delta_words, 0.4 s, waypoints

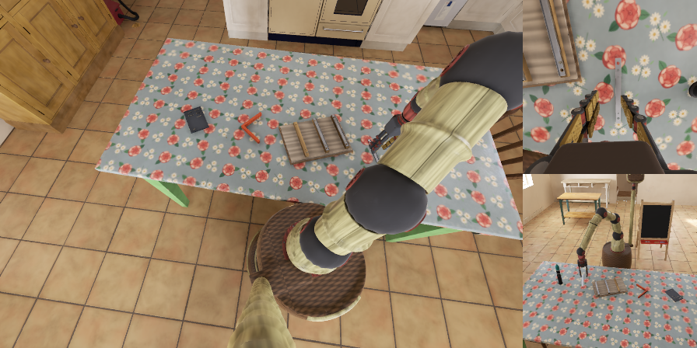R 526 777 477, -1 100 1, 99 1 15, 45. Base. Camera 1623, 0 91 41, 100 0 0

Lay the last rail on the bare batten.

R right 25 down 16 near 10 tipright 1 B500500500
